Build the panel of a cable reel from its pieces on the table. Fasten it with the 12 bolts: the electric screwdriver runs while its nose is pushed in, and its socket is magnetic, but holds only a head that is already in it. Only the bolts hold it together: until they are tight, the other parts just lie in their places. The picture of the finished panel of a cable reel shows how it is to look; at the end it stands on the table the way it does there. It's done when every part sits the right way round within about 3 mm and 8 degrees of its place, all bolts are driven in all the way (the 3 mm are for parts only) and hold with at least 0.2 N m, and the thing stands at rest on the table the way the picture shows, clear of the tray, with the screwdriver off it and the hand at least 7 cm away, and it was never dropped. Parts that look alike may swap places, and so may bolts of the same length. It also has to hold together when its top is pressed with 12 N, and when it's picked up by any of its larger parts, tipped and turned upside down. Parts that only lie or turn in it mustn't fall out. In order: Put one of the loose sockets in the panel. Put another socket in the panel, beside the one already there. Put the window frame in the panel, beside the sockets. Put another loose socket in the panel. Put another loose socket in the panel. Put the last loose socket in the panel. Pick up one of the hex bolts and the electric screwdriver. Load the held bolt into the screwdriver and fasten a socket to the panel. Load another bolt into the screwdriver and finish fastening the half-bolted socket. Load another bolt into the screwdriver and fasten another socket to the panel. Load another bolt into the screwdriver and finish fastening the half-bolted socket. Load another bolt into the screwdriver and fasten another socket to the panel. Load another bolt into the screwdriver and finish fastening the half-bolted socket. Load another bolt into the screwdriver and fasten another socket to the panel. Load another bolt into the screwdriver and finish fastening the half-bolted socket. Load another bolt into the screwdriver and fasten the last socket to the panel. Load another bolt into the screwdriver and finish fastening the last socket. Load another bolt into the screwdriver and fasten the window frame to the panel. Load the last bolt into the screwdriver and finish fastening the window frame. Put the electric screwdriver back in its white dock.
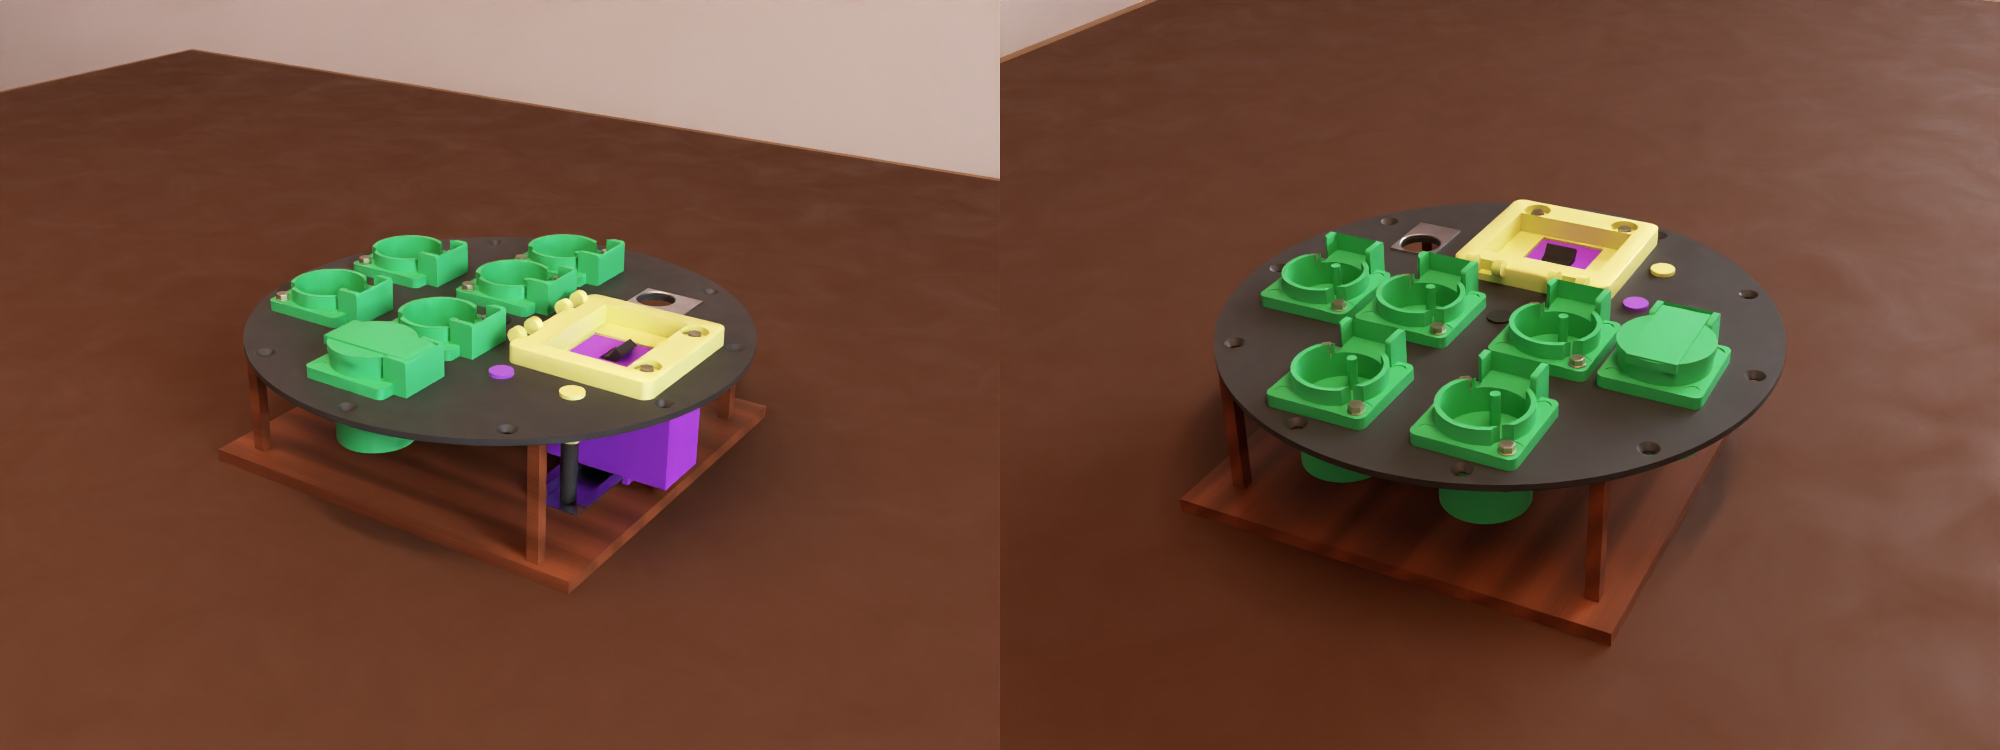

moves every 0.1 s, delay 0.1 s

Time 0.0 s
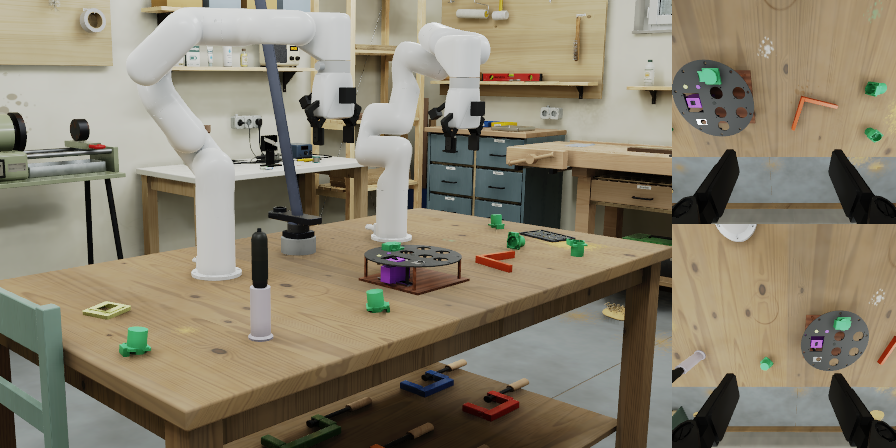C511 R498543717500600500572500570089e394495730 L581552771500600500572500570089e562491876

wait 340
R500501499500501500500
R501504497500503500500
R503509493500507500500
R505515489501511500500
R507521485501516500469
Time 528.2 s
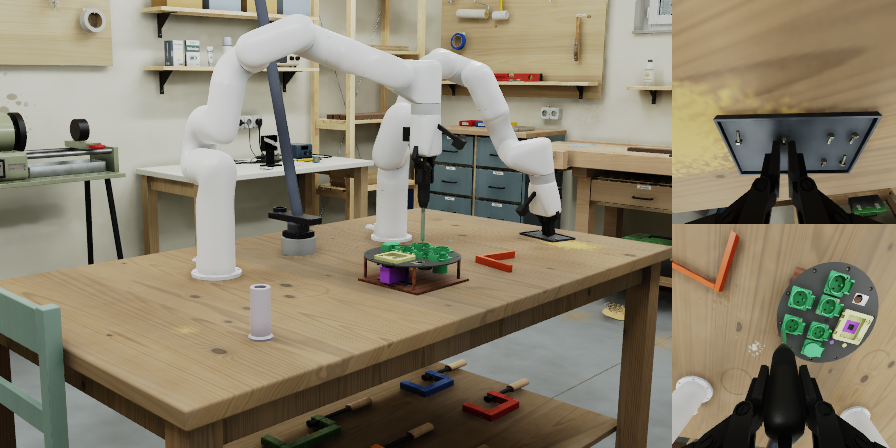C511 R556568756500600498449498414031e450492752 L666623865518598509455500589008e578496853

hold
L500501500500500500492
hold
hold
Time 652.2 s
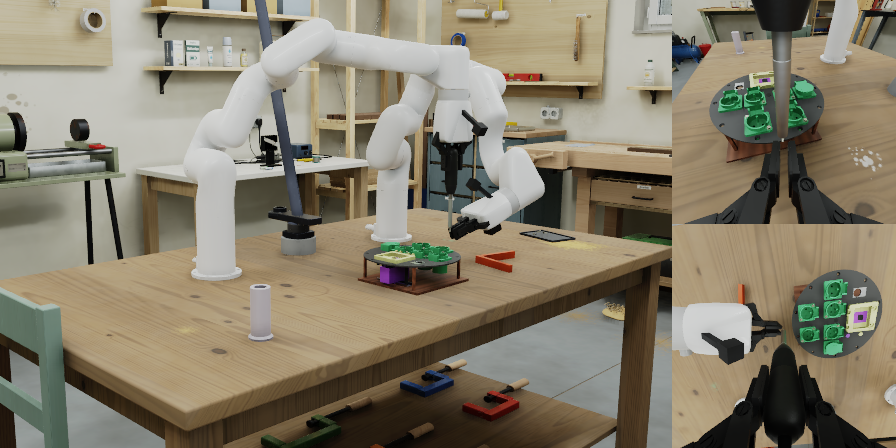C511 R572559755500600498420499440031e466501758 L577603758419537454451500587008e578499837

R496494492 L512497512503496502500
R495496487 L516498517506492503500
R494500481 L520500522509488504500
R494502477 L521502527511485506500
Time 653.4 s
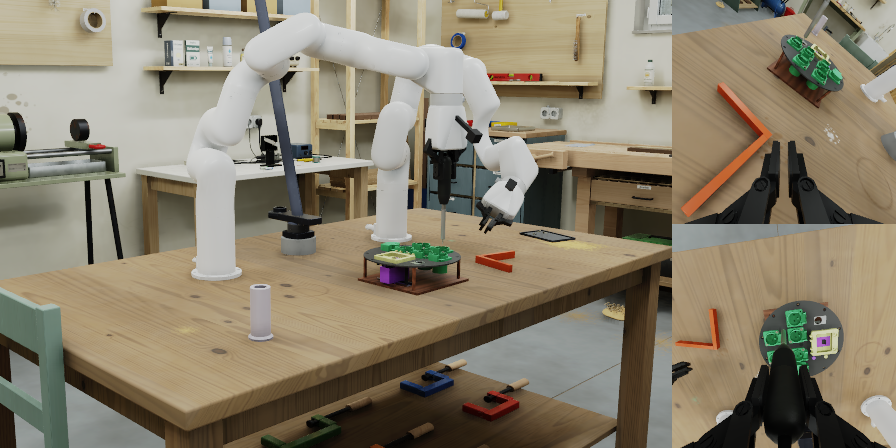C511 R564562726500600498420499440031e460496750 L604606794449550430417451527008e570492851

R494502475 L526506536516479508500
R495502479 L524506535516480508500
R496502486 L525505536515480508500
R497502491 L523505537515480508500
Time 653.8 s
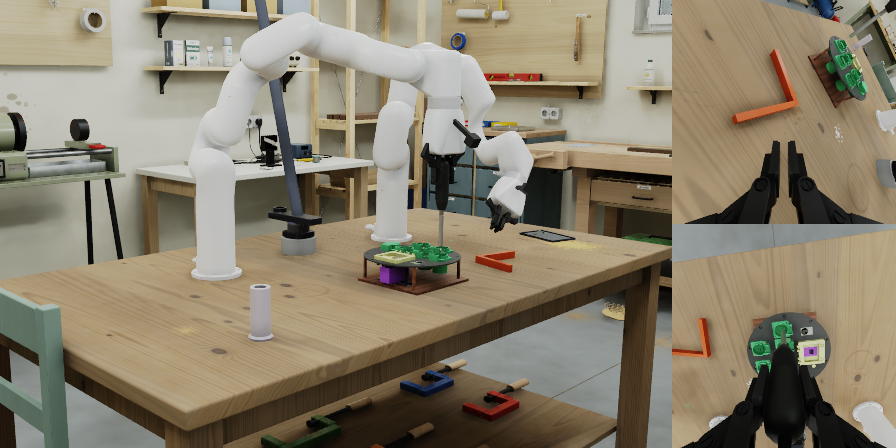C511 R562563716500600498420499440031e459495748 L615608809464561429421439488008e566491855

R499500495 L524505538516479508500
L524505538516479508500
R500499500 L523504537516480508500
L524504537516480507500
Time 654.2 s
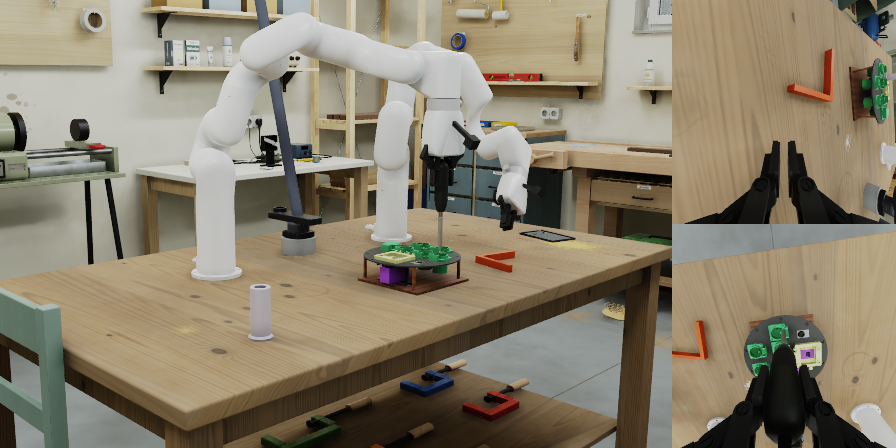C511 R561564714500600498420499440031e459495747 L625611825476573435439437452008e564490857

L525503537516479507500
L522505537515480508500
L524505538516479508500
L523505538516479508500
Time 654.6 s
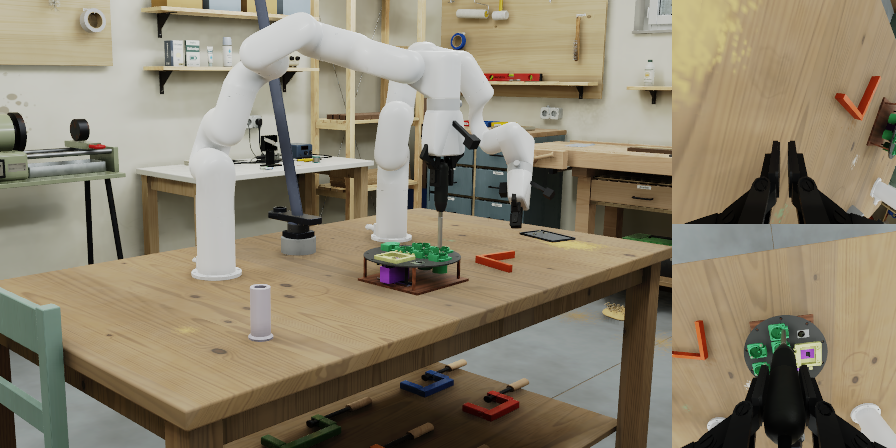C511 R561564714500600498420499440031e459495747 L635612842485584448465446423008e565490858

L523504537516480508500
L522504537516480508500
L524504536516480508500
L524505538516479508500
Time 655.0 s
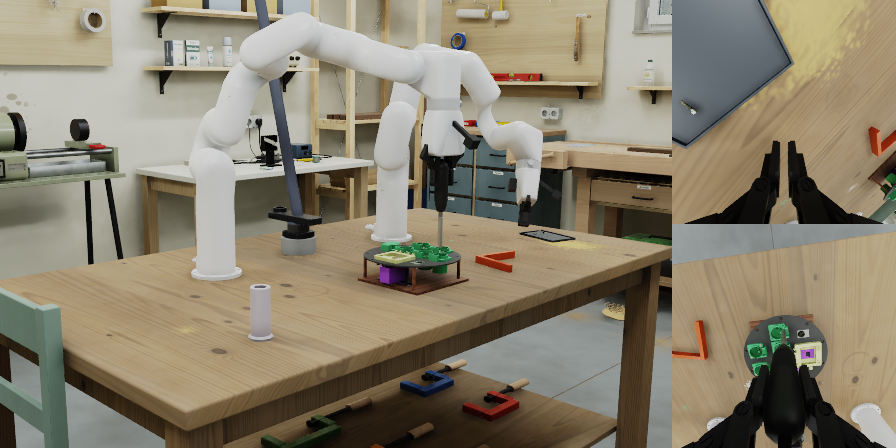C511 R561564714500600498420499440031e459495747 L645614858488593465498464407008e570492858

L522506538516479508500
L521505537515480508500
L518504530513483507500
L515503525511486505500
